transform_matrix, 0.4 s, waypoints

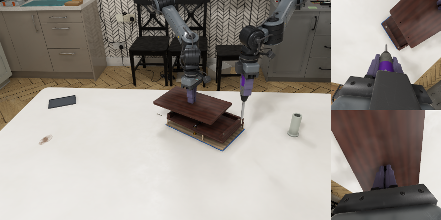R 166 -27 141, 0 0 -100, 99 -14 0, 7. L 197 216 263, 0 0 -100, -83 -55 0, 35. Base. Camera 1187 448 812, -72 -44 -54, -49 87 -5
right matrix: 0.142 0.990 0.004 0.166 0.990 -0.142 0.004 -0.027 0.005 0.004 -1.000 0.141; gripper: 0.007
left matrix: 0.555 -0.832 -0.001 0.197 -0.832 -0.555 -0.002 0.216 0.001 0.002 -1.000 0.263; gripper: 0.035
base: 0.000 0.000 0.000

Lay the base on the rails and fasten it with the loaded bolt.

right matrix: 0.142 0.990 0.003 0.166 0.990 -0.142 0.005 -0.027 0.005 0.003 -1.000 0.142; gripper: 0.000
left matrix: 0.555 -0.832 -0.001 0.197 -0.832 -0.555 -0.002 0.216 0.001 0.002 -1.000 0.264; gripper: 0.025
base: -0.001 0.005 -0.004
